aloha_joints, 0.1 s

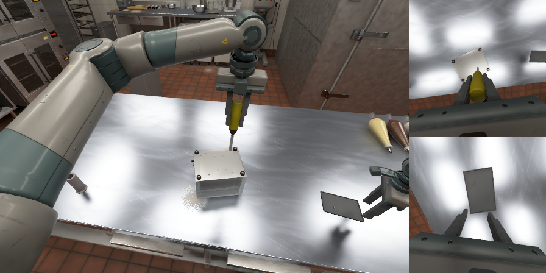R joints 54 70 -73 88 -101 73 -47, 534 -569 63, 0 0 -100, 90 -43 0, 60. L joints 97 13 -82 90 -84 100 78, 598 -16 378, 0 0 -100, 0 -100 0, 32. Torso joints 770. Camera 138 10 740, 71 11 -69, 15 -99 0
[1.687, 0.224, -1.428, 1.567, -1.459, 1.740, 1.360, 0.25, 0.941, 1.227, -1.267, 1.532, -1.768, 1.270, -0.818, 0.47, 0.770]

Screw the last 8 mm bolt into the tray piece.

[1.688, 0.224, -1.427, 1.567, -1.458, 1.741, 1.360, 0.18, 0.941, 1.220, -1.269, 1.548, -1.785, 1.275, -0.766, 0.43, 0.770]
